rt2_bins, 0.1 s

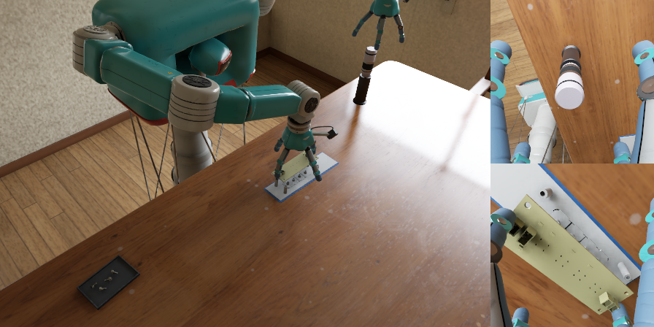R 425 43 63, 0 5 -100, -8 -100 -5, 123, tips 0 -68 123, 85 0 118, 0 68 124, -75 0 122. L 339 523 245, 0 0 -100, 87 49 0, 126, tips 0 72 123, 73 0 123, 0 -73 123, -73 0 123. Base. Camera 917 -643 816, -52 52 -67, 70 71 1

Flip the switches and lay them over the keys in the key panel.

0 130 128 126 128 128 128 36 128 128 128 128 128 128 128 128 128 128 128 128 128 128 128 128 128 128 0 128 128 128 128 128 128 128 128 128 128 128 128 128 128 128
